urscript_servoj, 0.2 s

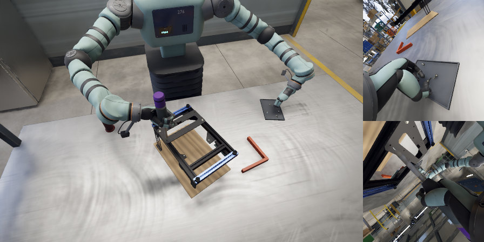R joints 69 52 -59 71 -44 60 -12, 623 -93 275, 70 70 -17, -72 67 -20, 0, tips 31 55 85, 17 28 62, 4 27 61. L joints 12 59 -5 70 123 -86 -44, 410 473 18, -11 -9 -99, -62 78 0, 5, tips 15 -27 91, 15 -53 92, 5 -36 63. Torso joints 255. Base. Camera 993 -133 744, -63 10 -77, 20 98 -4
servoj([1.2042, 0.9005, -1.0319, 1.2427, -0.7658, 1.0542, -0.2042]) # right
rq_move(255) # right
set_thumb([0.031, 0.055, 0.085]) # right
set_index([0.017, 0.028, 0.062]) # right
set_middle([0.004, 0.027, 0.061]) # right
servoj([0.2074, 1.0214, -0.0839, 1.2227, 2.1424, -1.4953, -0.7746]) # left
rq_move(239) # left
set_thumb([0.015, -0.027, 0.091]) # left
set_index([0.015, -0.053, 0.092]) # left
set_middle([0.005, -0.036, 0.063]) # left
set_torso([0.255])
set_base([0.000, 0.000, 0.0000])

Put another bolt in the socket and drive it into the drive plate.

servoj([1.1995, 0.9004, -1.0345, 1.2451, -0.7675, 1.0517, -0.2039]) # right
set_thumb([0.028, 0.058, 0.083]) # right
set_index([0.019, 0.037, 0.046]) # right
set_middle([0.004, 0.039, 0.046]) # right
rq_move(238) # left
set_thumb([0.015, -0.027, 0.090]) # left
set_index([0.015, -0.052, 0.092]) # left
set_base([0.000, 0.000, -0.0003])
